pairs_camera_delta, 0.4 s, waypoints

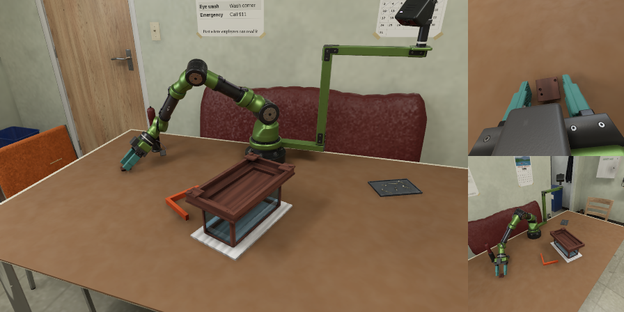R -445 34 1354, -64 76 -7, -45 -30 84, 54. Camera 625, -3 -90 -43

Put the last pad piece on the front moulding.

position x=+0 y=-1 z=+0 rotation rx=+0.5 ry=-0.3 rz=+0.1 grip=-40
